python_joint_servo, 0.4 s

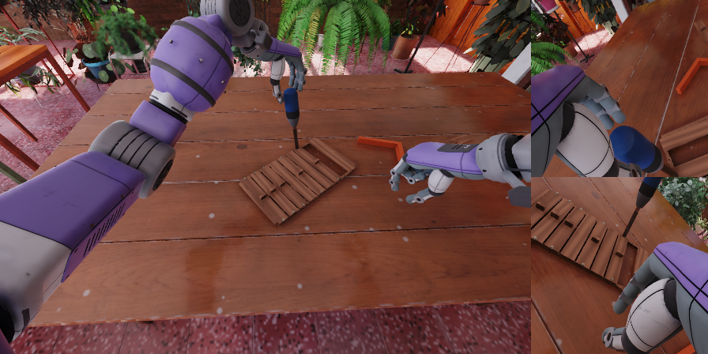R joints 72 61 -35 120 75 -70 0, 483 -197 133, 0 0 -100, 71 71 0, 9, tips 15 30 124, 15 64 125, 7 44 74, -10 40 66. L joints 93 16 -27 73 52 -79 -5, 683 70 206, 5 -19 -98, -81 56 -15, 49, tips 15 -16 124, 21 -80 125, 4 -82 125, -12 -83 122. Torso joints 356. Base. Head 13 50. Camera 182 17 470, 63 14 -77, 22 -97 0
right.servo_j([1.253, 1.071, -0.619, 2.088, 1.303, -1.226, 0.002])
right.gripper.move(0.009)
right.move_thumb(0.015, 0.030, 0.124)
right.move_index(0.015, 0.064, 0.125)
right.move_middle(0.007, 0.044, 0.074)
right.move_ring(-0.010, 0.040, 0.066)
left.servo_j([1.632, 0.276, -0.478, 1.266, 0.914, -1.386, -0.094])
left.gripper.move(0.049)
left.move_thumb(0.015, -0.016, 0.124)
left.move_index(0.021, -0.080, 0.125)
left.move_middle(0.004, -0.082, 0.125)
left.move_ring(-0.012, -0.083, 0.122)
torso.move(0.356)
base.move(0.000, 0.000, 0.000)
head.move(0.225, 0.874)

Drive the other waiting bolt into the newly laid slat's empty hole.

right.move_index(0.015, 0.063, 0.125)
right.move_ring(-0.010, 0.041, 0.066)
left.servo_j([1.569, 0.261, -0.493, 1.249, 0.889, -1.312, -0.118])
left.gripper.move(0.050)
left.move_thumb(0.015, -0.014, 0.124)
left.move_index(0.021, -0.079, 0.125)
left.move_middle(0.004, -0.078, 0.126)
left.move_ring(-0.012, -0.080, 0.122)
head.move(0.223, 0.874)
